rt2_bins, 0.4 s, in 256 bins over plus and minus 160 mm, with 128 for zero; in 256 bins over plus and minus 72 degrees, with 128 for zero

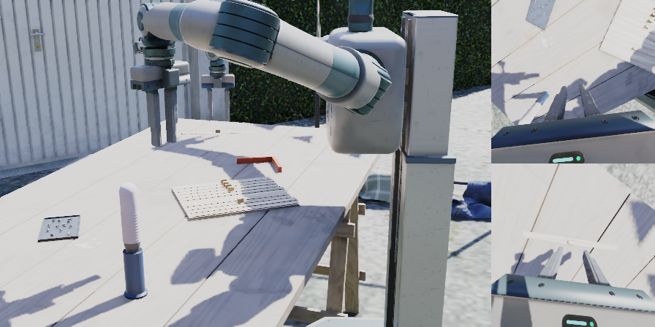R 524 -802 72, 0 2 -100, -100 -9 0, 50. L 506 303 269, 0 0 -100, -62 -78 0, 32. Base. Camera 212 1626 618, 8 -95 -29, -100 -8 -2

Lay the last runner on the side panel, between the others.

0 129 124 123 128 128 128 156 128 128 128 128 128 128 192 128 128 128
